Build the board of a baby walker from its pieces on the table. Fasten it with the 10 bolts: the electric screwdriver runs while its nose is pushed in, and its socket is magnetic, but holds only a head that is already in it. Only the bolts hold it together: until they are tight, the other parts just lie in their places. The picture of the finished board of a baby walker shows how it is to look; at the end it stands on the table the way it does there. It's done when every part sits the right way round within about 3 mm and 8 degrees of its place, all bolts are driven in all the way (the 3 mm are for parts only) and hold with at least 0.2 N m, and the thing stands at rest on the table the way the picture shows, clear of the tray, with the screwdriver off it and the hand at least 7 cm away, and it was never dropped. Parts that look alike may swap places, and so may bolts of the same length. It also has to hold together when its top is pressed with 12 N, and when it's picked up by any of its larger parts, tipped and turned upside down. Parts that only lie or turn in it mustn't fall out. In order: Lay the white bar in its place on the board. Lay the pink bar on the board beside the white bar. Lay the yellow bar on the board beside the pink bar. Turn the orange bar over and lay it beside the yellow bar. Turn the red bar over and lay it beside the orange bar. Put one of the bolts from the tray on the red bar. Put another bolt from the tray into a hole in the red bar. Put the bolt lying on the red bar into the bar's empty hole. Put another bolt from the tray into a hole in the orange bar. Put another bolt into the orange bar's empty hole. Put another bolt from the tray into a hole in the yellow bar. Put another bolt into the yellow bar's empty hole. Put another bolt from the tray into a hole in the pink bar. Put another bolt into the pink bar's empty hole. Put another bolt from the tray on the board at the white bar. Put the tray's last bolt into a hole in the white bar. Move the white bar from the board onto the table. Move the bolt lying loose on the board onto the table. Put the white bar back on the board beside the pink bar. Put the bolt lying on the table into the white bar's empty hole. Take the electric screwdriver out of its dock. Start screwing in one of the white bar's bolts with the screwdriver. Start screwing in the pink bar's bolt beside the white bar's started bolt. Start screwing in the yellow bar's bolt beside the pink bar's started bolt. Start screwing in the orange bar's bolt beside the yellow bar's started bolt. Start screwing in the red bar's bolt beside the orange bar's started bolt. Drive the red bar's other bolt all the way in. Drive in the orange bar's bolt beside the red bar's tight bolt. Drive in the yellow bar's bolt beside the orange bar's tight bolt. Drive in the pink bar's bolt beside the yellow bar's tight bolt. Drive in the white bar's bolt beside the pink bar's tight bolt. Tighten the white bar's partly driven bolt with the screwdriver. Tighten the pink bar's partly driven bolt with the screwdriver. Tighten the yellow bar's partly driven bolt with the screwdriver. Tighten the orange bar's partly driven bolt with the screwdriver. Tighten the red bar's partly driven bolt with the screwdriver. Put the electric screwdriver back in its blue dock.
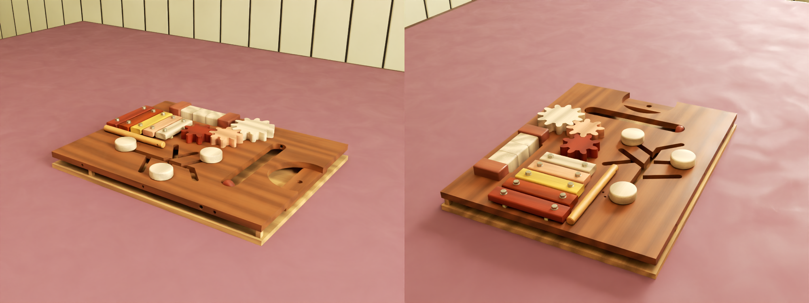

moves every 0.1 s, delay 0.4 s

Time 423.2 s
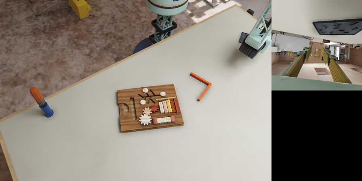C556 R698753530567528569429498570050e641611472

R482502508506518500500
R481502509504519501500
R480502510502519502500
R480504510500519504500
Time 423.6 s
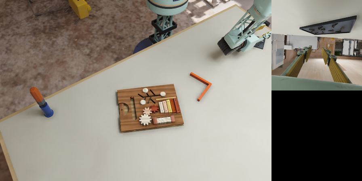C556 R690754532584517552449492586050e632624465

R481504509498517506500
R481505509495516507500
R481508508493513508500
R481511508492511509500
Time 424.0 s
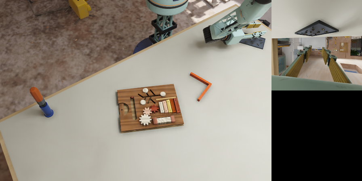C556 R683755535594516531471487595050e628636463

R484516506493508508500
R488521505495505505500
R494520503497502502500
R498515502
